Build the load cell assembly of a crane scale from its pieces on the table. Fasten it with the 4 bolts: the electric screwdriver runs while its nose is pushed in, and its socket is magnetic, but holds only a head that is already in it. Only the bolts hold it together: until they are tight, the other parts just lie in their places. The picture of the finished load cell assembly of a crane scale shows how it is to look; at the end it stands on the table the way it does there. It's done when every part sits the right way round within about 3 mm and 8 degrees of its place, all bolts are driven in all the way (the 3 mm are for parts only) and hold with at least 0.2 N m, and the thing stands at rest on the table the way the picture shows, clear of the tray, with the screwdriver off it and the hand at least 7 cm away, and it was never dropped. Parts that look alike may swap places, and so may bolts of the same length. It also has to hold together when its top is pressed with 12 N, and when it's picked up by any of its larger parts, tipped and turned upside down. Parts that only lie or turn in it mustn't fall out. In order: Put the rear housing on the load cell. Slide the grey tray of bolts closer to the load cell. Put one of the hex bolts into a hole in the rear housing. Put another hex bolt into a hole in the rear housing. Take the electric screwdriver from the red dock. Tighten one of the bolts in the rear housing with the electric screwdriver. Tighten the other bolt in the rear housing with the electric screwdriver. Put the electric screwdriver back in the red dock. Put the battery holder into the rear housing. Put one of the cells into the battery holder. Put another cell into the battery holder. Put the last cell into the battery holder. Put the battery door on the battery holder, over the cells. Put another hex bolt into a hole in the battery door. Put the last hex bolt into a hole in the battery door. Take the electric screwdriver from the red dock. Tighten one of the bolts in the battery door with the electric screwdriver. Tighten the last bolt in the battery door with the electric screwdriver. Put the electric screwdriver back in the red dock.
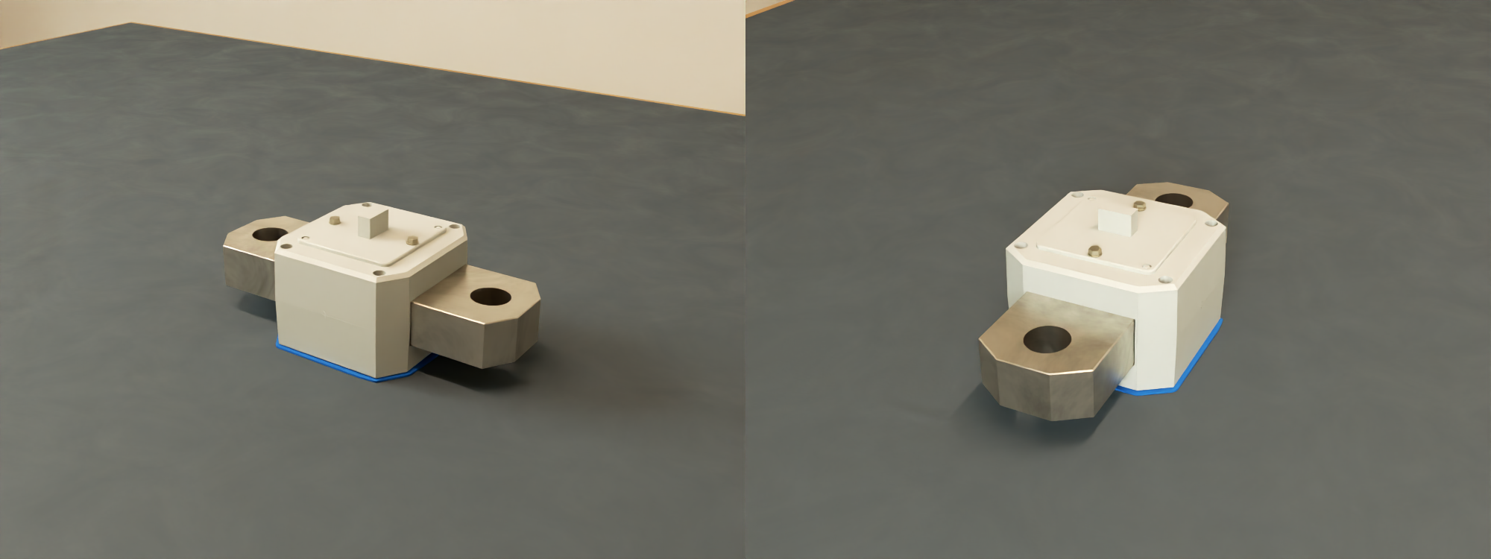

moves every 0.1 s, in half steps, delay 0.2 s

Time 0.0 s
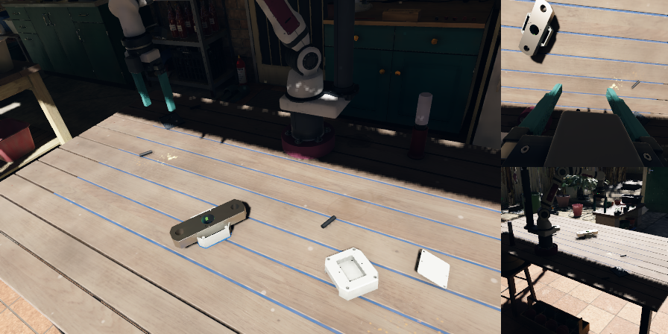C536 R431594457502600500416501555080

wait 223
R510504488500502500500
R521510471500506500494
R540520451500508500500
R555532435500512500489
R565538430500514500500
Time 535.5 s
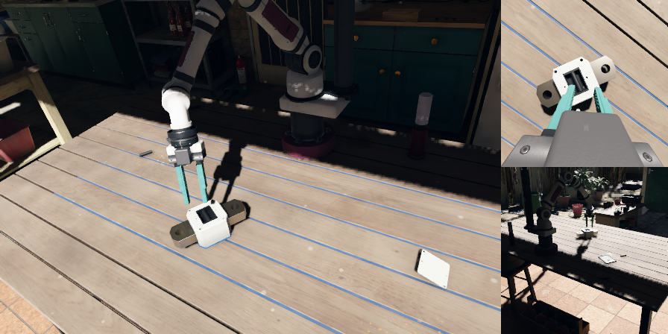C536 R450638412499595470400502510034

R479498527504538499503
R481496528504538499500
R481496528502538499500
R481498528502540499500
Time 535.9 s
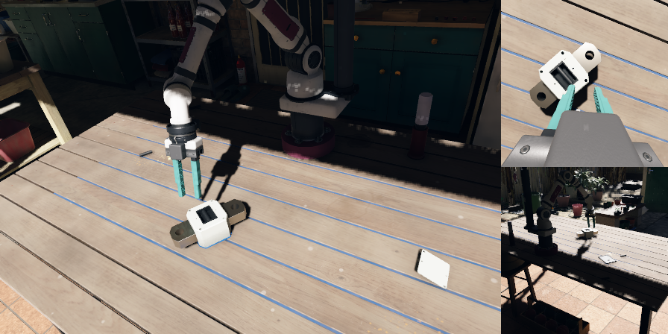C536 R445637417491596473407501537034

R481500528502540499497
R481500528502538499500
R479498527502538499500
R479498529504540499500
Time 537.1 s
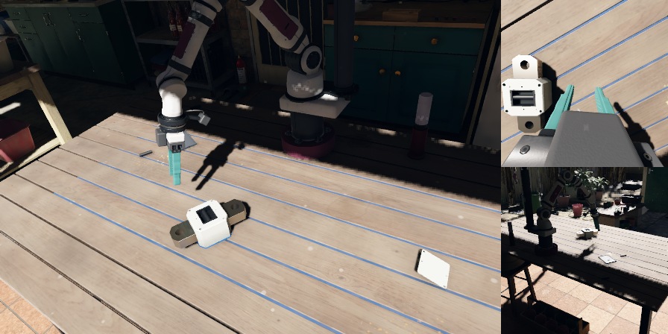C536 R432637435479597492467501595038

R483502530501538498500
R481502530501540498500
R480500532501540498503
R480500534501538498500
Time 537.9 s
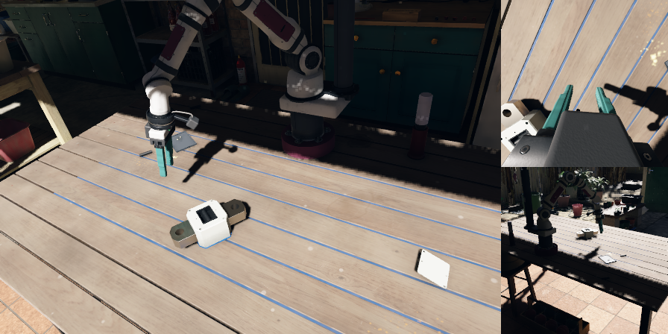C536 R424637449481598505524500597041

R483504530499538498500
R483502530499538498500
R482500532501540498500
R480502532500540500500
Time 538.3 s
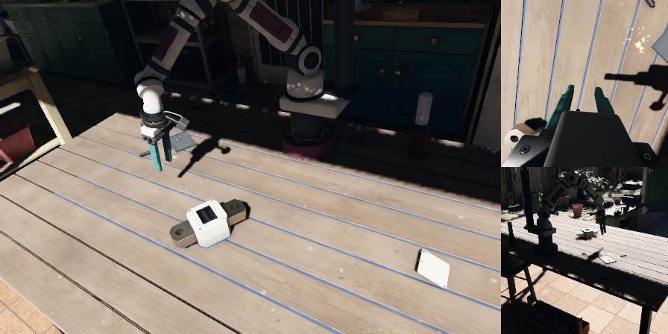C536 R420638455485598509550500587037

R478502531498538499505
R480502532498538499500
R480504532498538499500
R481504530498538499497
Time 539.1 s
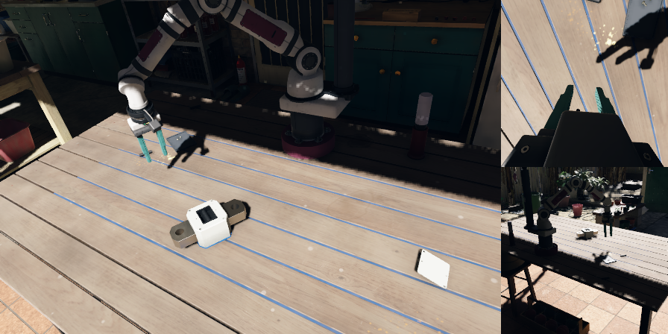C536 R412639468494599513589499546039

R480506532498540499500
R481506530498538501500
R481506530498538501505
R482506532498538501500
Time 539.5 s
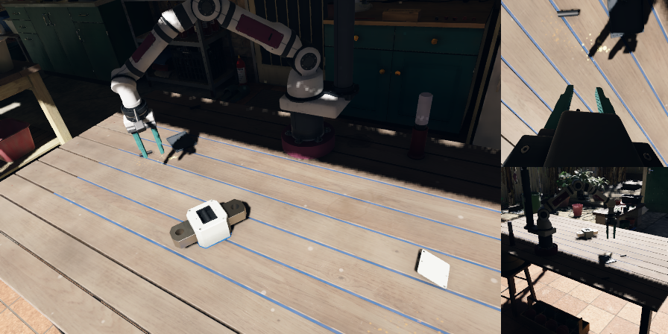C536 R407641475498599513598499519039

R480506532498538499500
R480508532498538499497
R480506532499540502500
R480506532499540502500
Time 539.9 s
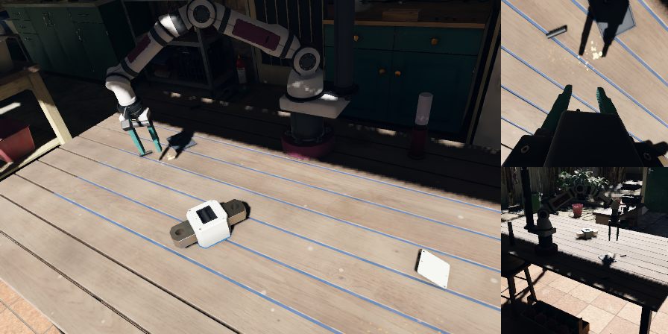C536 R403642482502599511600499490044

R480506532498538501500
R480508532498538501500
R478508531499538502500
R476506532499538502500
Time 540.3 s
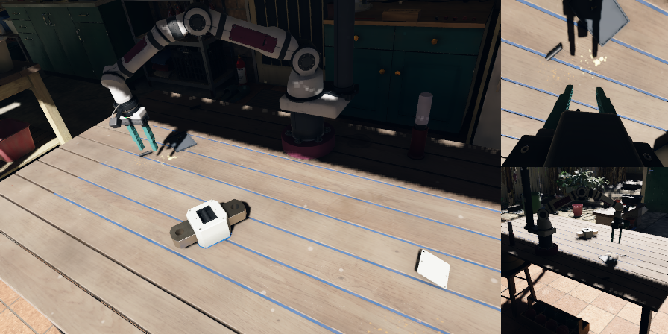C536 R399643488505599509593499462041

R477504535499538504505
R479504535499538504500
R480506534499538502500
R476508532499538502497
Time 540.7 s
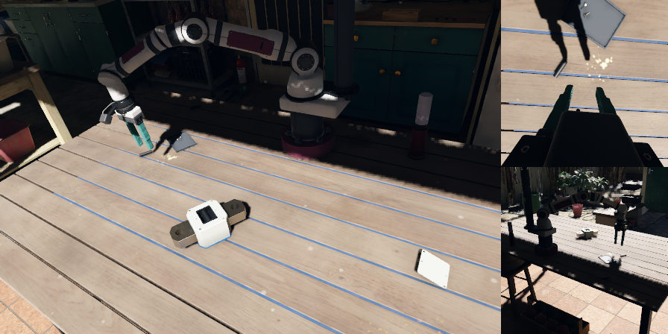C536 R395645496506600507578500438046

R476508532499540504500
R476506532499540504500
R478508533499536504500
R480516532499532504500
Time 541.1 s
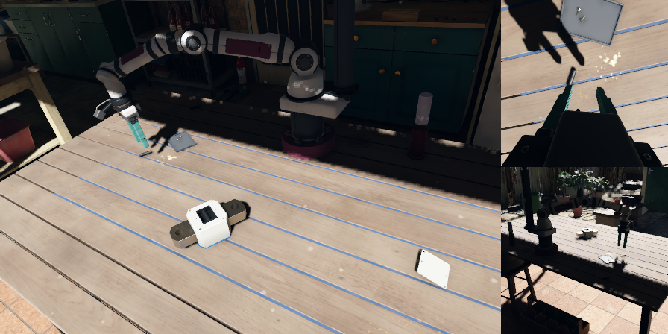C536 R390646503506600504557500418043

R486524525499524502500
R492528514499516502500
R496524505500508500504
hold
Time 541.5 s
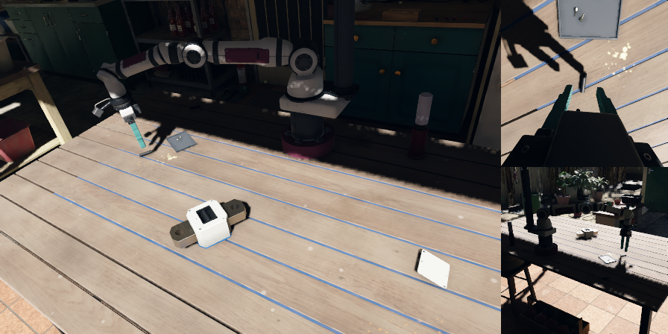C536 R387650508506600502541500409043

hold
R498500499499498502497
hold
hold
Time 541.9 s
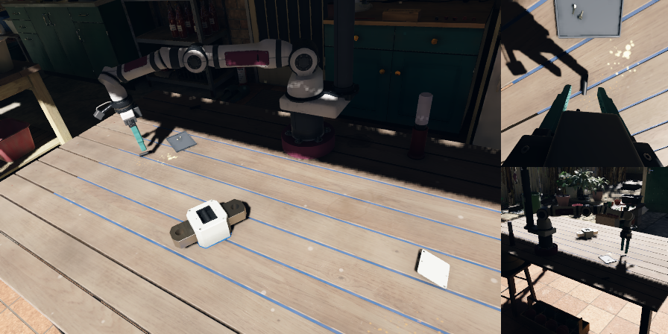C536 R387652508506600502540500409047

hold
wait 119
R502500501501494498500
R502500501502486499500
R502500501503476497500
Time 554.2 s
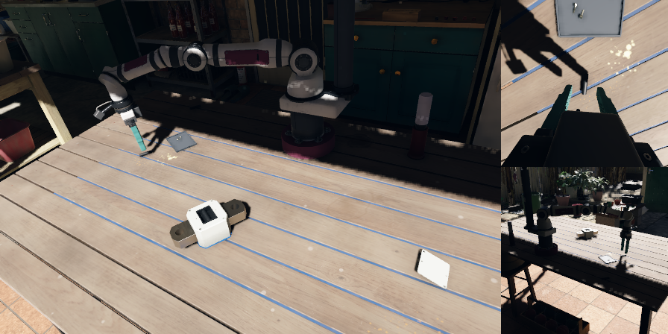C536 R387652508505600502541500409044

R502498501503466497500
R504500501504462495500
R503498503504462495500
R503498503504462495500
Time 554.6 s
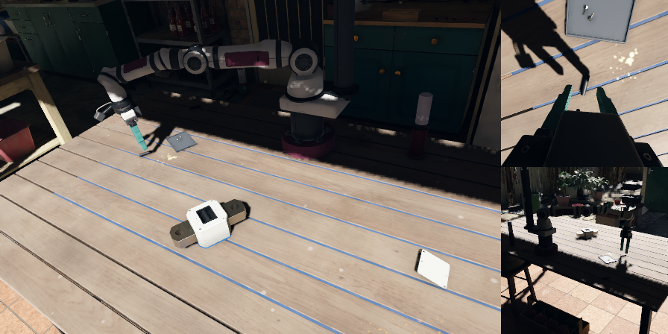C536 R387652508506600505558501419044

R503498503503462497500
R503498503503462497500
R503496503503462497500
R503498503505462497500
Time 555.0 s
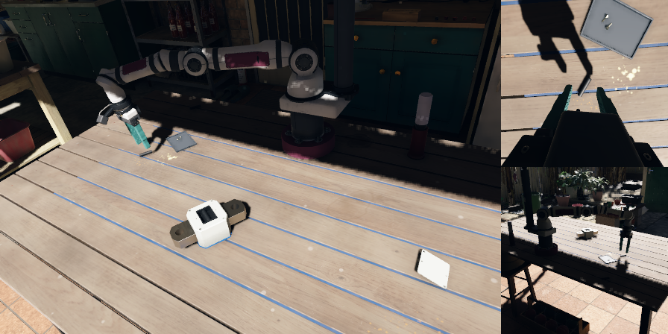C536 R388651508508599510578500438044

R501498502505462497500
R502498501505462497500
R502498501505462497500
R502496501504462499500
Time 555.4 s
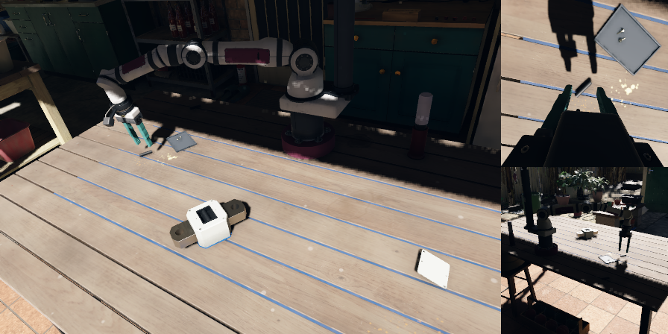C536 R388651509506599515593500462044

R501496502506462500500
R501496502506462500500
R501498502506462500500
R499498502504462499500
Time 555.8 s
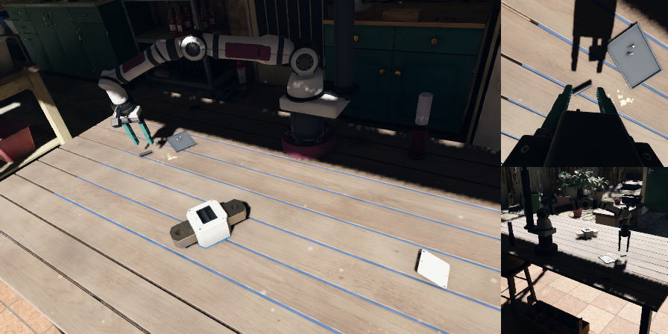C536 R389650509502598520599500489044

R499498502504462499500
R499498502506462500500
R501500502506462502500
R501498502506462502500
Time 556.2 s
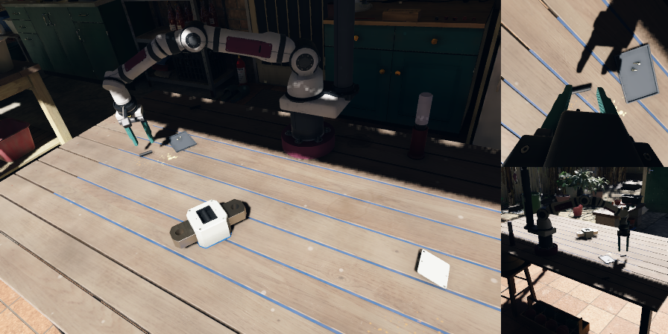C536 R389650510496597523598500517044

R501498502504462501500
R499498502504462501500
R499498502506462502500
R500498500505462504500
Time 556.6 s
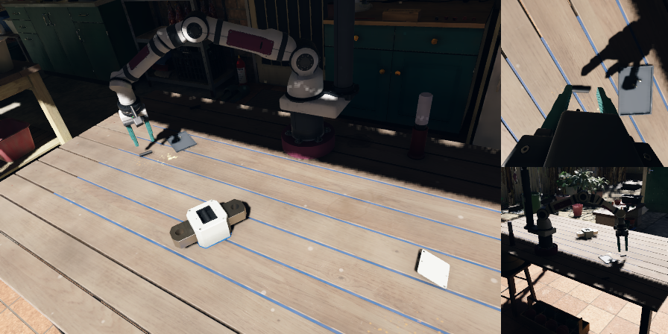C536 R389650510488596524590500544044

R501498498503462503500
R502498501503462503500
R500498500503462503500
R500498500503464503500
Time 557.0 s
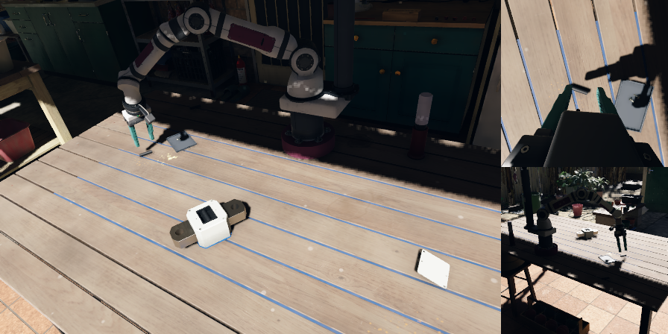C536 R389650510479595522574500568044

R500498500503462503500
R500498500503462505500
R498498499503462505500
R500498500503462505500
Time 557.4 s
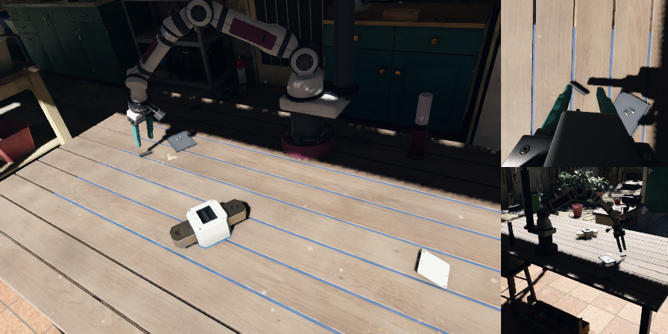C536 R389649510471594518552500585044

R501498498503462505500
R501496498501462504500
R501498498501462504500
R501498498501462504500
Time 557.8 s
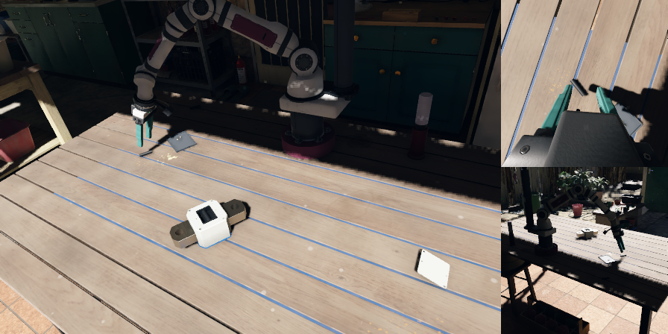C536 R389649509464593510526500596044

R501496496500462506500
R501496496500462506500
R501498496501462504500
R502500494499460504500
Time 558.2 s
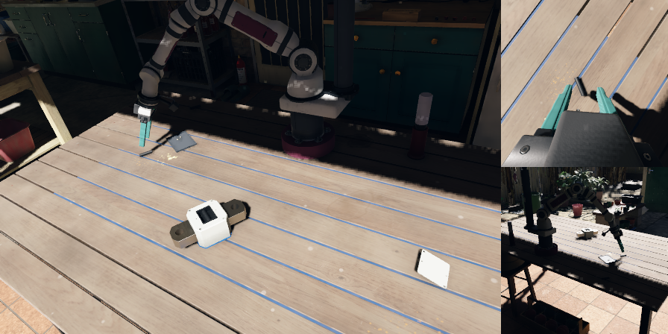C536 R390648509459591499499501600044

R501500496498460506500
R497504495498464506500
R495512494499468504500
R492516493499478504500
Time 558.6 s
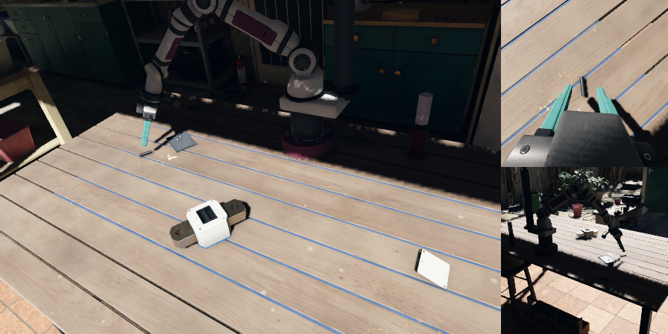C536 R390648508457589487472501596044

R492520493499488502500
R493514496500494500500
hold
R500500500
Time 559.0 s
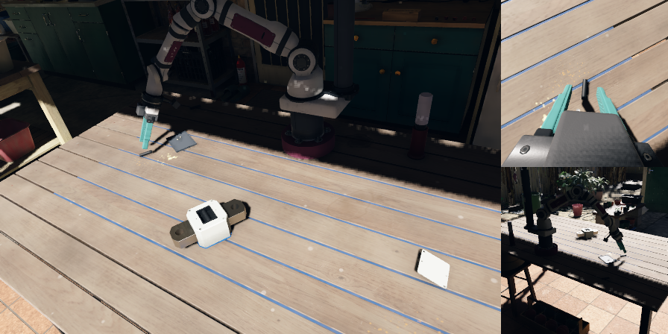C536 R389652507458589480459501591044

hold
hold
hold
hold
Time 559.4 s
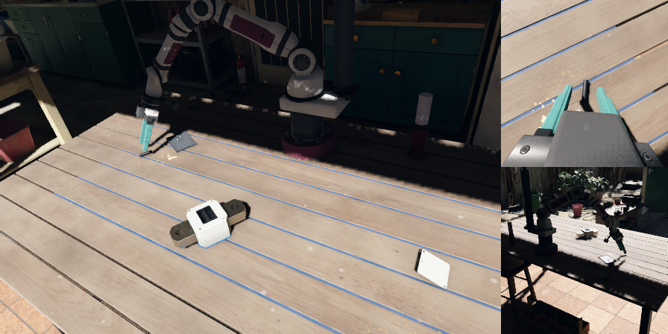C536 R388652507459589480458501591044

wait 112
R498502499500500500494
R494504498501500496500
R491508495503500490492
R489514495506500487492
R487514496507500485500
R487514496507500485492
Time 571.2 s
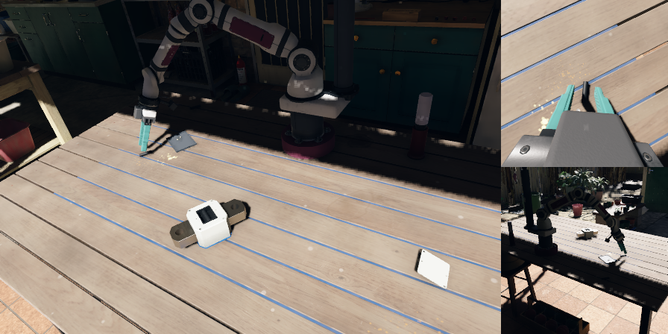C536 R387654506464591482458502591030

R486512498508500488500
R489514497507500492496
R491516495
R495518496
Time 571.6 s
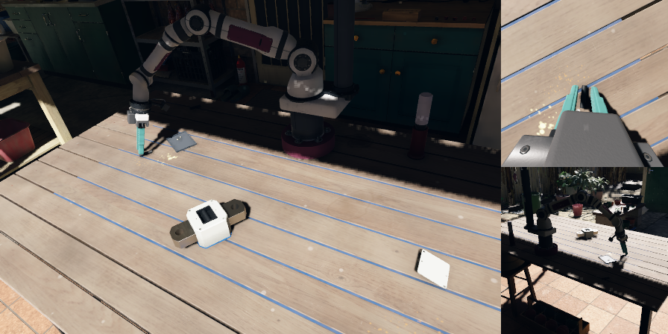C536 R384657505473595486458501591018

R495514496
hold
hold
R500500500
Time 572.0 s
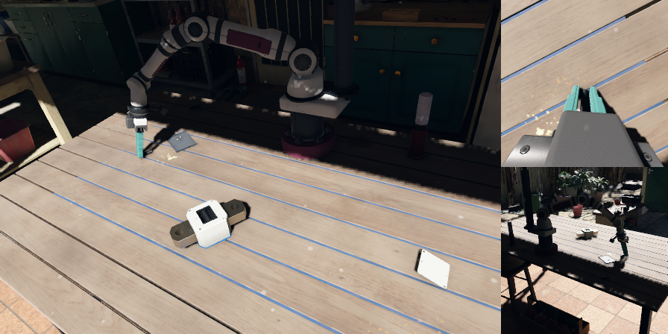C536 R383659505473595487458501591018

hold
R500500500500500500492
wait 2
R500500500500500500496
hold
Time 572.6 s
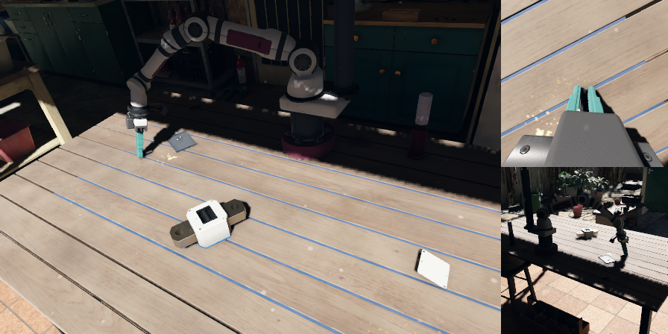C536 R383659505473595487458501591010

R500500500500500500496
R500496500
R500484500
R500474500
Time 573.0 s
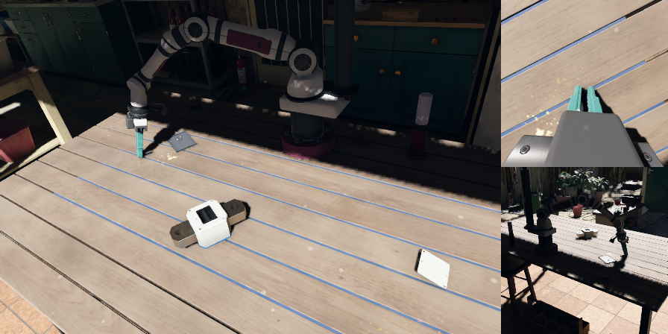C536 R383659505473595487458501591010

R500472500
R500478500
R500488500
hold
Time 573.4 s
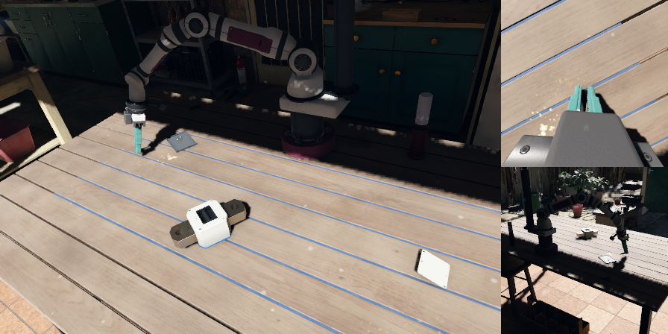C536 R383654505473595487458501591010

hold
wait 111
R500500500498500499500
R500504500493500496500
R499512502487500494500
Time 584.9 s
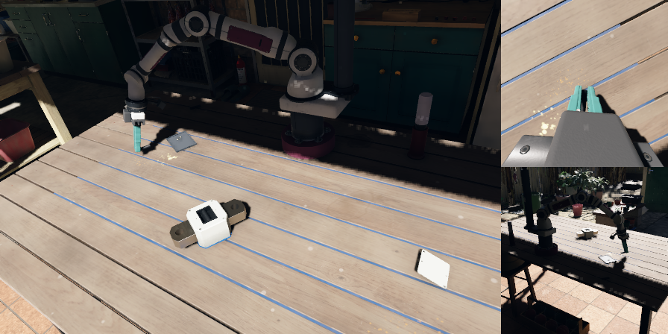C536 R383654505473595486458501591010

R499518502481500492500
R499520502476500491500
R499516502479500492500
R500514500487500496500
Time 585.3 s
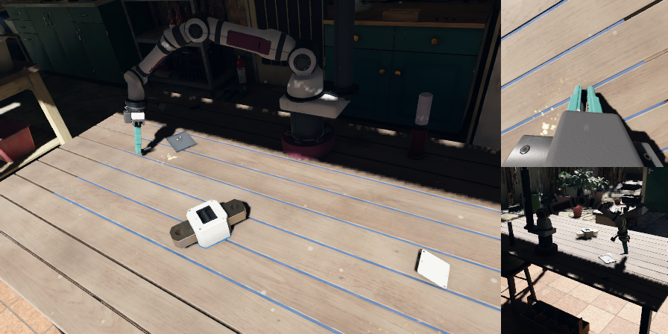C536 R383657505479594474459515590010

R500512500494500498500
R500508500
R498506499
R498502499
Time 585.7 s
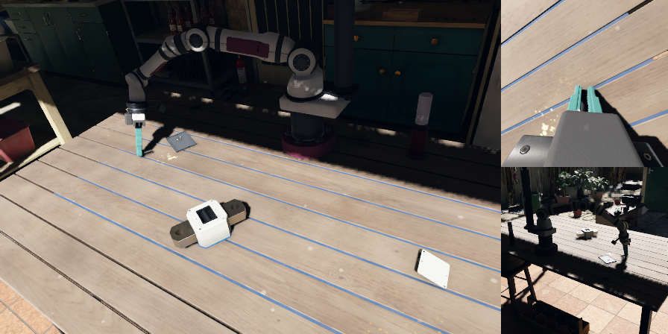C536 R383659505481593468459522589010

hold
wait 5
R500500500498500499514
R500500500498500499505
hold
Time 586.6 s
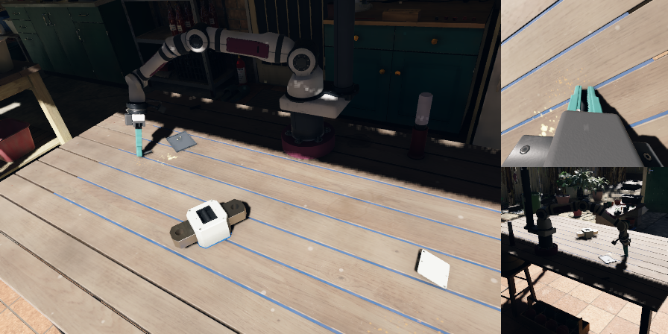C536 R383659505481593469459522589010

hold
R500502500
hold
R502500501500500500506
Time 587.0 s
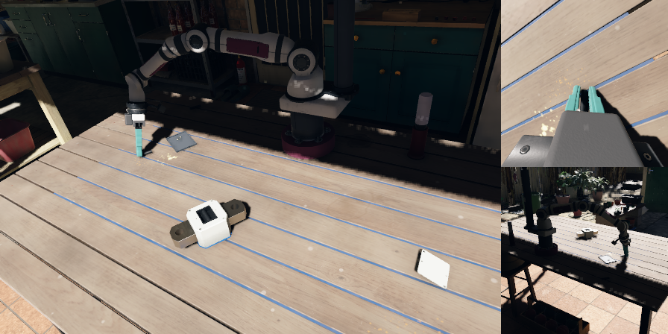C536 R383659505481593468459522589015

R505490504502500501500
R507480506503500503514
R510480507508502509500
R513482506512504514510
R515482505516504517500
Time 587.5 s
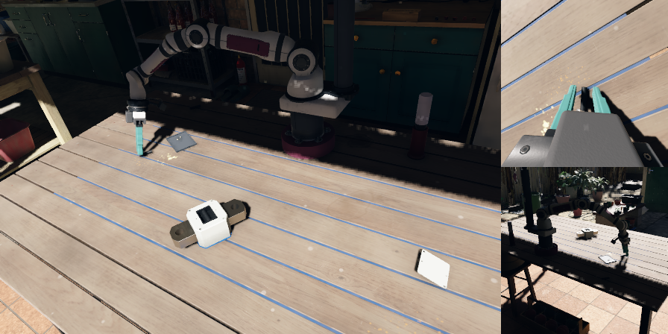C536 R384656506478593471459518589029

R517480505516504517505
R515484505512504514500
R510490503510502509500
R504496501
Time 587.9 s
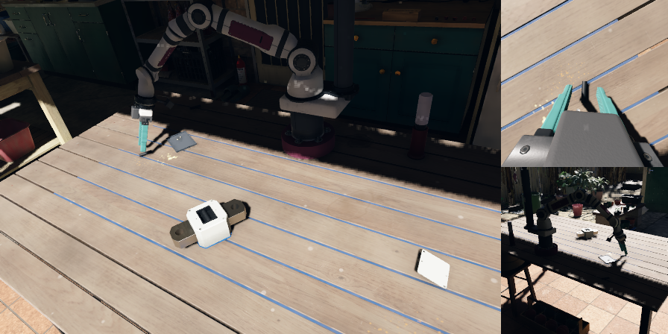C536 R388653507465592481461504592044

R500498500502500501500
hold
hold
hold
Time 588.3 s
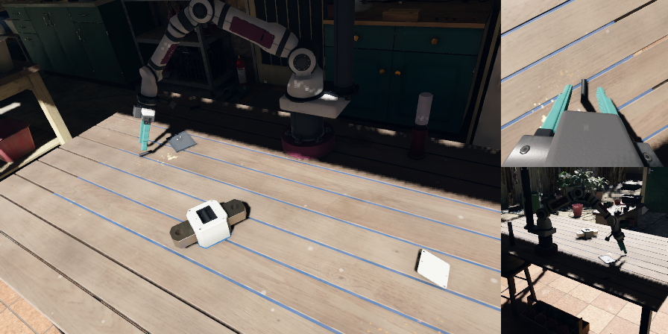C536 R388652507464592484461501592044

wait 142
R501500502500502500500
R503500509500510500500
R506500516498518499500
R508498528498526499500
R511496534498532499500
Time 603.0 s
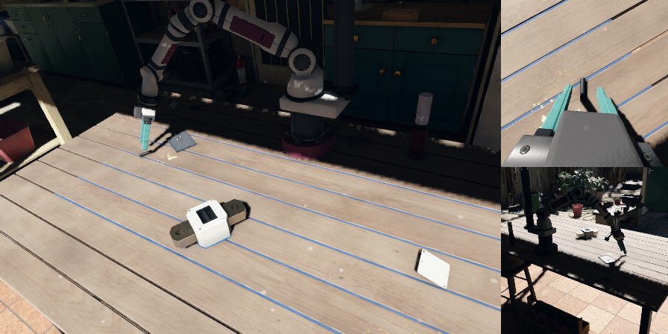C536 R389652509463592486467501594044

R510496536501538498500
R510498536501538498500
R512498537499538498500
R514498538498538499500
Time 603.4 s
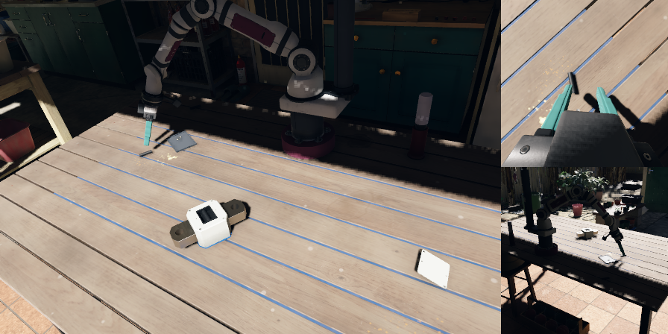C536 R390651516461592495492502600044

R514498536498538499500
R514498536499538498500
R516500538499538498500
R516500538500538500500
